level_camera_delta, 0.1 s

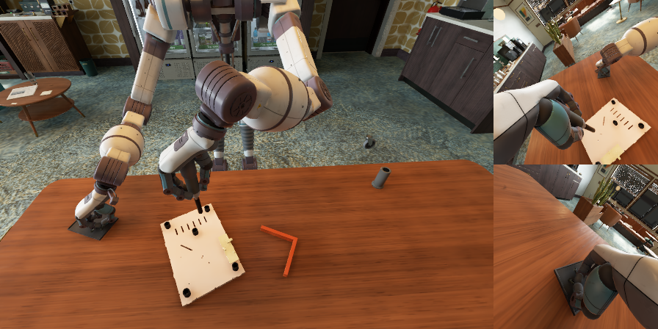R -550 725 455, 0 100 0, -94 0 -34, 0, tips 24 50 132, 28 68 134, 9 55 81. L -134 403 353, 9 100 -1, 95 -9 31, 19, tips 22 -38 152, 34 -80 154, 9 -75 155. Base. Camera 1487, -1 68 73, 100 2 0

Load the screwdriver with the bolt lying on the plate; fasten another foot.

R501500501500500500500t500501500i500499499m500500502 L501498500500500500485t504469488i496524490m500507497 B500500500
